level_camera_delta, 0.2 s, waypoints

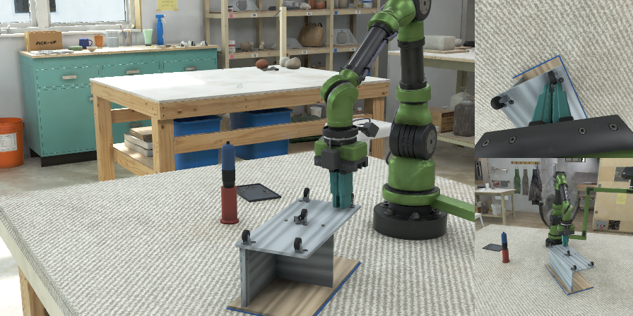R 203 400 1304, 5 100 3, 75 -1 -67, 6. Camera 540, 0 23 97, 100 2 0

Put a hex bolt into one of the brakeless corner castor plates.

R500501500500500500515
